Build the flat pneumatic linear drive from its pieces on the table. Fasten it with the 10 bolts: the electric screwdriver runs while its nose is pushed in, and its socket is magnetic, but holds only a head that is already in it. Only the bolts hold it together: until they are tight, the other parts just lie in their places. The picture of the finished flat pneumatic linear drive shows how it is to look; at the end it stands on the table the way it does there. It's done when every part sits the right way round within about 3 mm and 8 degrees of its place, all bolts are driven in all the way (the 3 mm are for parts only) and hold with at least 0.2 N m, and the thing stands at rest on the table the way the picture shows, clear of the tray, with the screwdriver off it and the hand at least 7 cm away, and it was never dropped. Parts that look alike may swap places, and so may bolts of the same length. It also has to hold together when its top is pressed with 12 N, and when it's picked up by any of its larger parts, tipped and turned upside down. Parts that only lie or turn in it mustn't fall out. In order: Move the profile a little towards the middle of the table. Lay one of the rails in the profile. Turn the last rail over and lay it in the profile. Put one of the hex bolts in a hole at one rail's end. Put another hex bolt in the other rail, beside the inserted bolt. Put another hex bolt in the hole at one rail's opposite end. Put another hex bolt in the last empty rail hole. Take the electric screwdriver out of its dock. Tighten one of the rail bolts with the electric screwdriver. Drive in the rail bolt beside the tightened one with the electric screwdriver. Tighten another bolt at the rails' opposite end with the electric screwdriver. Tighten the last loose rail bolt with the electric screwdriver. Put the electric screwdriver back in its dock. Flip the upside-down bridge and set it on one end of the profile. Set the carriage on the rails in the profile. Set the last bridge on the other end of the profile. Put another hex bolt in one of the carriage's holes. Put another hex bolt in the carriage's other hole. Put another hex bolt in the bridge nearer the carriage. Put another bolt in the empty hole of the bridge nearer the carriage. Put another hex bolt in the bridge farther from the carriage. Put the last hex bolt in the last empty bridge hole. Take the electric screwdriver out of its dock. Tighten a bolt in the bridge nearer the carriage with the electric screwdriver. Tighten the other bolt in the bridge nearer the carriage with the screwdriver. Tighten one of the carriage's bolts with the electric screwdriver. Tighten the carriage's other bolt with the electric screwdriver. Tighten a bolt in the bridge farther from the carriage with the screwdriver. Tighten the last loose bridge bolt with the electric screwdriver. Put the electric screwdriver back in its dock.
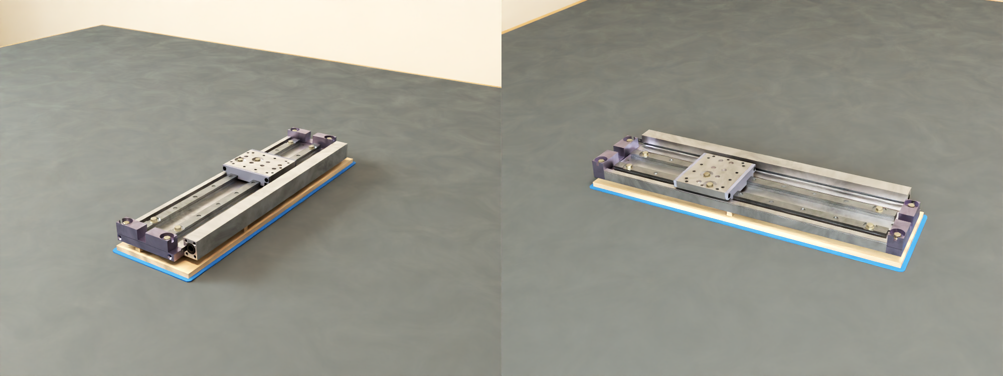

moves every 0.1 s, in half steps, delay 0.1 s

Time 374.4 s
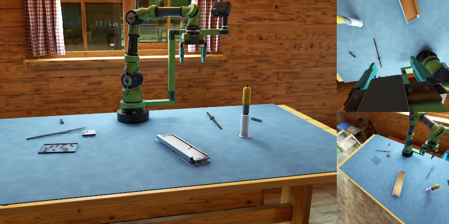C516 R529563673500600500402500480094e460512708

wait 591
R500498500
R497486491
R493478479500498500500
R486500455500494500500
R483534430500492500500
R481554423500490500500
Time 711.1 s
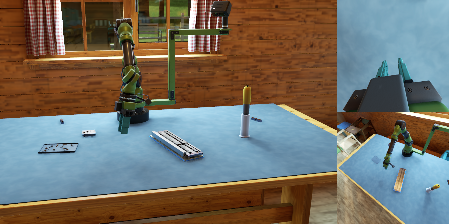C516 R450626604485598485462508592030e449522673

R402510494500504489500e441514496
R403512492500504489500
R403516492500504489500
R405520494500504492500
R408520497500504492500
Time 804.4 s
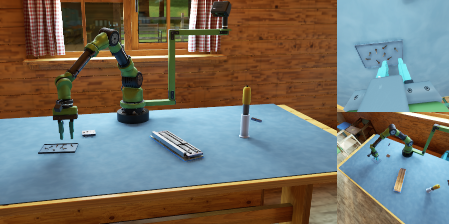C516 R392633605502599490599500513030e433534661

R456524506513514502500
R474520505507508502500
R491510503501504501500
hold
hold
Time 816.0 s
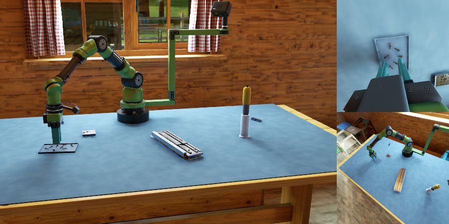C516 R384636604499600500482500598030e420540662

R501502499501464499500
R501500499501464499500
R501500499500464500500
R503500497500464500500
R501502499500464500500
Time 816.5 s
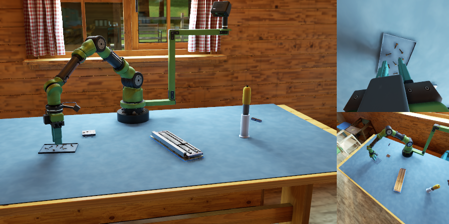C516 R384636604499600500452500588030e418540663

R501502499500464500500
R503500500500464500500
R503500500500464500500
R501500499500464500500
R501500499500464500500
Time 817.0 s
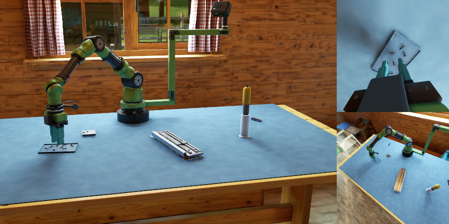C516 R385636604499600500422500563030e416541664

R501500499500464500500
R501500499500464500500
R501500499500464500500
R500500497500464500500
R500502497500464500500
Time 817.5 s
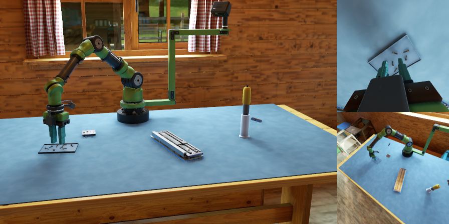C516 R385636603499600500406499533030e415541665

R501502499500464500500
R503500497500464500500
R503500497500464500500
R501500499500464500500e507500493
R501500499500464500500
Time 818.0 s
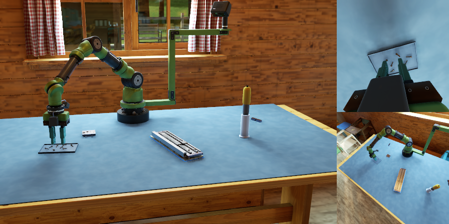C516 R386637603499600500400499498030e413542665

R501498499500464500500
R500500500500464500500
R501502499500464500500e501500499
R500502500500464500500e509500494
R501500499500464500500
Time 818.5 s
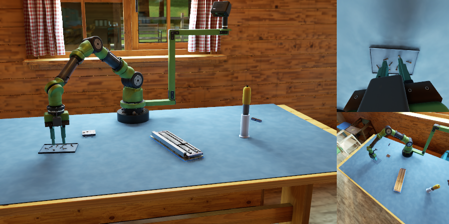C516 R386637602500600500407499464030e414542665

R500500497500464500500
R500500500500464500500
R500500500500464500500e500500500
R501500499500462500500e509500494
R501502499500462500500
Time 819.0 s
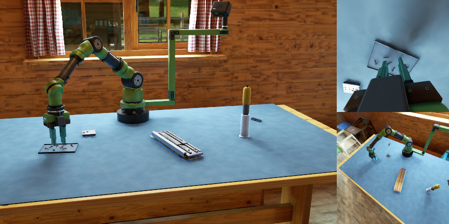C516 R386637602500600500425500434030e414542665

R501500499500464500500
R501500499500464500500
R503500497500464500500
R501502499500464500500e504500496
R501502499500464500500
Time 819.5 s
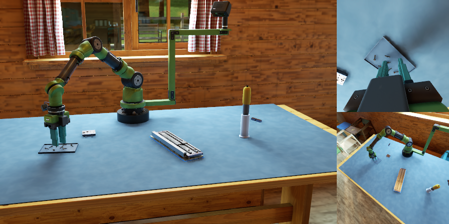C516 R387637602500600500452500412030e414542664

R503500497500464500500
R501500499500464500500
R501500499500464500500
R503502500500464500500e506498497
R503500500500464500500
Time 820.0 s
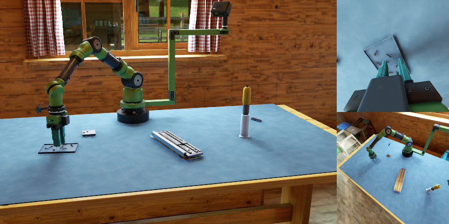C516 R387637601500600500485500401030e413543664

R501498499500464500500
R500500500500464500500
R501502499500464500500
R503502497500464500500
R501502499500464500500
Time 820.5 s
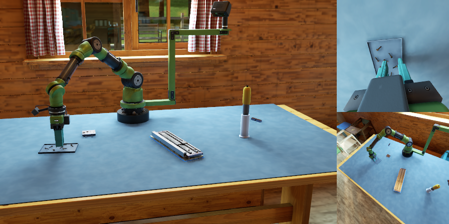C516 R388637601500600500520500402030e413543664

R501500499500464500500
R500500500500466500500
R501500499500470500500
R501500499500474500500
R501500499500480500500
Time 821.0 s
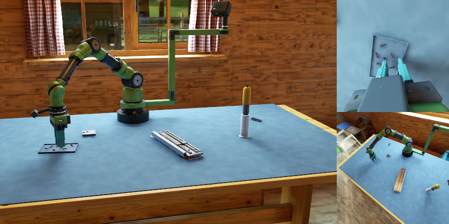C516 R388638601500600500550500413030e411543665

R501500499500490500500
hold
hold
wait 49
R500502500500498500481
R500504500
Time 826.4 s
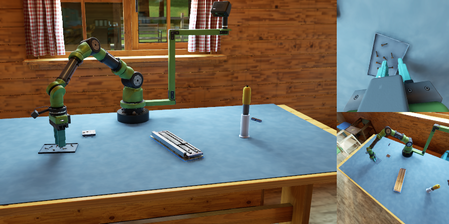C516 R388638600500600500556500417030e411544665

R500508500
R500512500
R500514500
R500514500
R500514500
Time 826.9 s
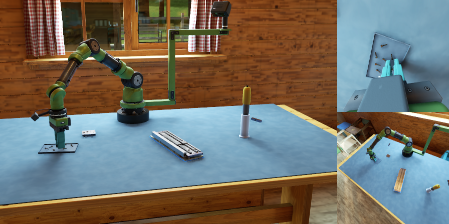C516 R388640600500600500556500417011e411545665

R500512500
R500510500
R500508500
R500506500
R500504500
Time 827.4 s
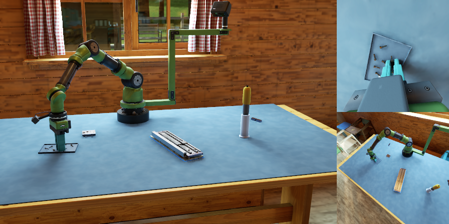C516 R388643600500600500556500417011e410546664

R500504500499500501489
hold
hold
hold
hold
hold
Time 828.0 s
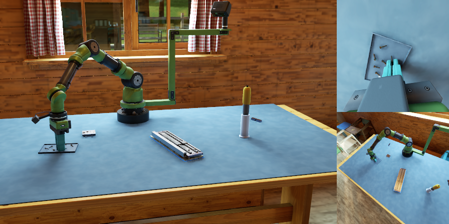C516 R388643600499600499556500417006e410546664

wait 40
R507492502499502501500
R517474503499502504500
R540462506494504511500
R568466512490506518500
R583472517487508524500
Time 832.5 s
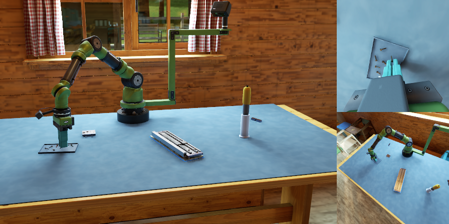C516 R393638601495600497555500416006e414540666

R586478520486510525500
R587478518487510527500
R587476518487510527500
R589476520488510528500
R590478521488512528500
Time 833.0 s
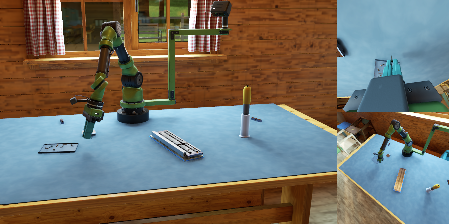C516 R416631607471594484548500412006e438524672

R589478520487512530500
R587478521488512531500
R587484521488512531500
R586490520488512531500
R583492522490512532500
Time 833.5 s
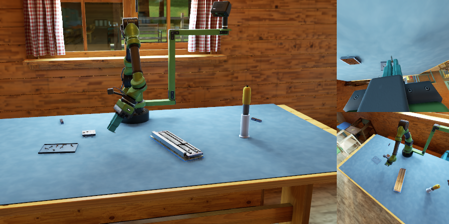C516 R441626613444580478539501408006e459521675

R580492528490510532500
R576496535492510532500
R574500539492512532500
R573504541492512532500
R573506541494510534500
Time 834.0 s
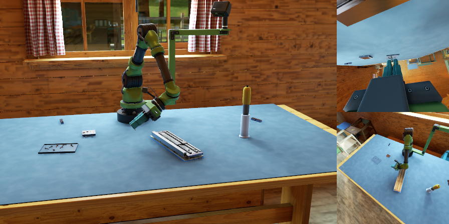C516 R462624622421557478528502404006e478529670

R574506539494510534500
R573508538494510534500
R569510539495510532500
R564508541497510531500
R548512532497508523500
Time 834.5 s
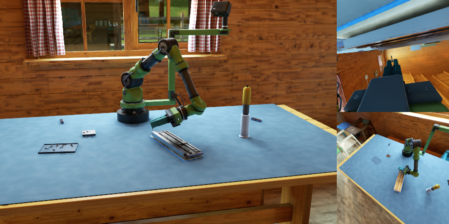C516 R482626633405527483519502402006e502545669

R528520517497504514500
R513516507498502507500
hold
hold
R500500500
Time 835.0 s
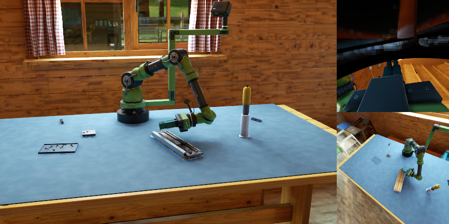C516 R490629638402515486514502401006e512556672

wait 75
R501502499501500501500
R501508499503500500500
R504510499503500500500e499508490
R504508499
R501506499
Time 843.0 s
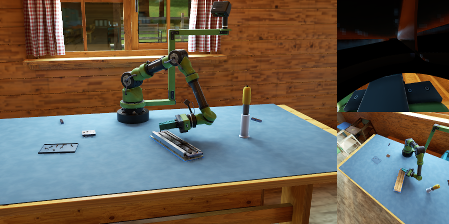C516 R490631638402515486514504401006e512557671

R500506500
R500506500
R500506500
R501504501
R501504501
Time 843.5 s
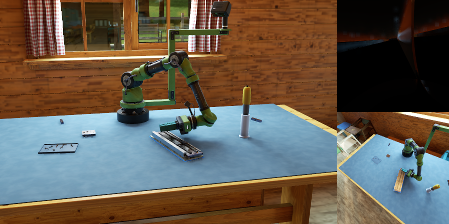C516 R490632638402515487514504401006e512558670

R500504500
R500502500501500499500
hold
hold
hold
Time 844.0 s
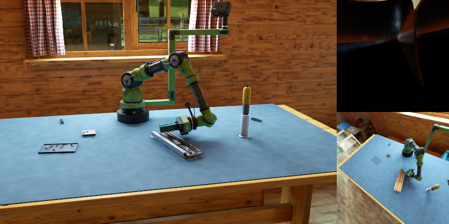C516 R490633638402515486514504401006e512559670

hold
hold
hold
hold
R500500500500500500514
R500500500500500500508
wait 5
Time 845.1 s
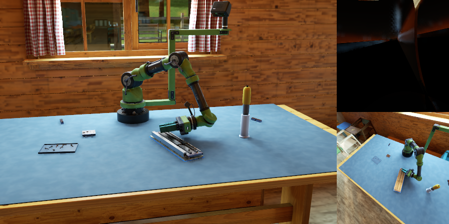C516 R490633638402515486514504401014e512559670

hold
hold
hold
hold
hold
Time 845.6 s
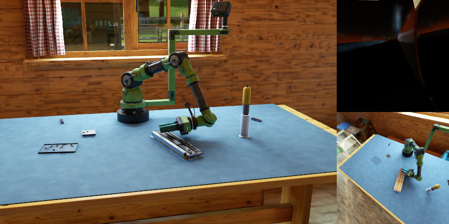C516 R490633638402515486514504401014e512559670

hold
hold
hold
hold
hold
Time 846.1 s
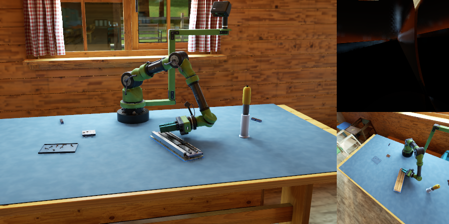C516 R490633638402515486514504401014e512559670

hold
hold
hold
hold
hold
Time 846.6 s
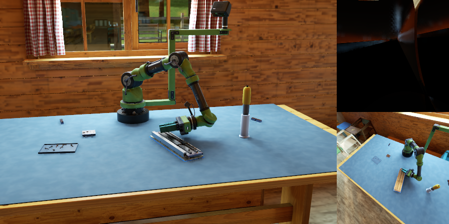C516 R490633638402515486514504401014e512559670

hold
hold
hold
hold
hold
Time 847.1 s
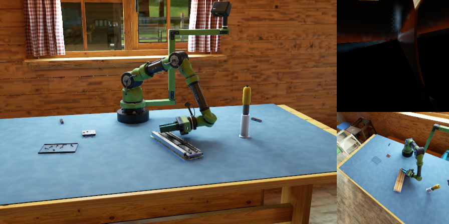C516 R490633638402515486514504401014e512559670

hold
hold
hold
hold
hold
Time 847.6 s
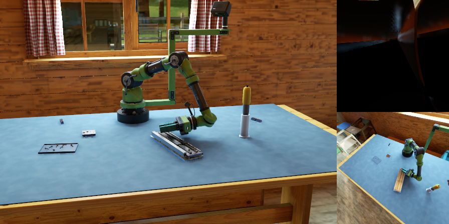C516 R490633638402515486514504401014e512559670

hold
hold
hold
hold
hold
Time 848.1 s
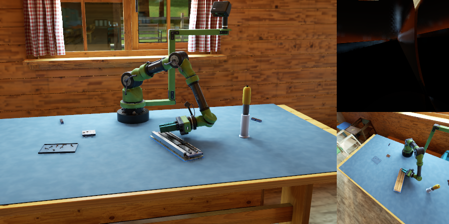C516 R490633638402515486514504401014e512559670

hold
hold
hold
hold
hold
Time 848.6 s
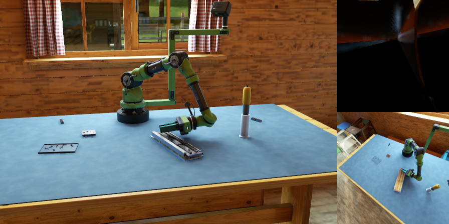C516 R490633638402515486514504401014e512559670

hold
hold
hold
hold
hold
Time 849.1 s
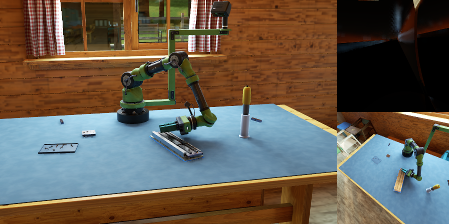C516 R490633638402515486514504401014e512559670

hold
hold
hold
hold
hold
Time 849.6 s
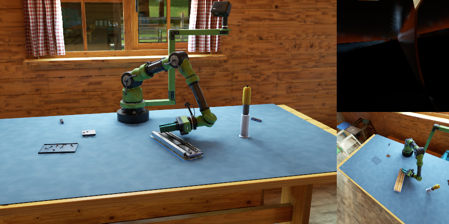C516 R490633638402515486514504401014e512559670

hold
hold
hold
hold
hold
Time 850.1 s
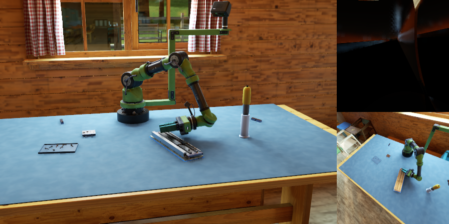C516 R490633638402515486514504401014e512559670

hold
hold
hold
hold
hold
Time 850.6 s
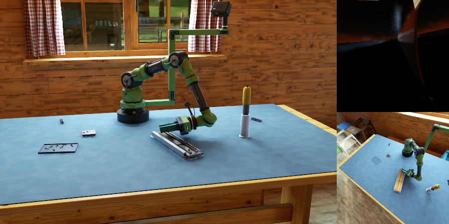C516 R490633638402515486514504401014e512559670

hold
hold
hold
hold
hold
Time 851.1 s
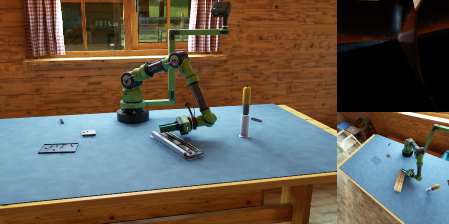C516 R490633638402515486514504401014e512559670

hold
hold
hold
hold
hold
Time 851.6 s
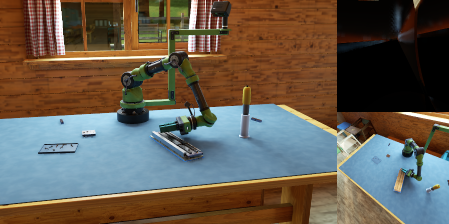C516 R490633638402515486514504401014e512559670

hold
hold
hold
hold
hold
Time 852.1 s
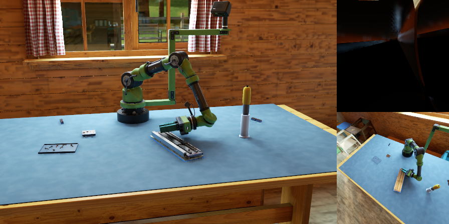C516 R490633638402515486514504401014e512559670

hold
hold
hold
hold
hold
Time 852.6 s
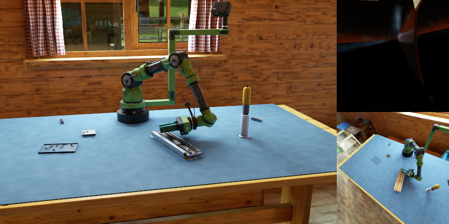C516 R490633638402515486514504401014e512559670

hold
hold
hold
hold
hold
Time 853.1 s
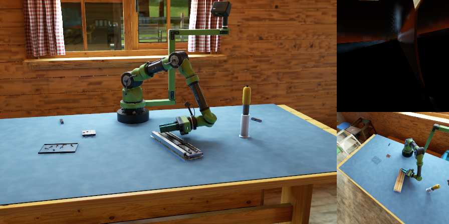C516 R490633638402515486514504401014e512559670

hold
hold
hold
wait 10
R499496499
R490482496500500497500
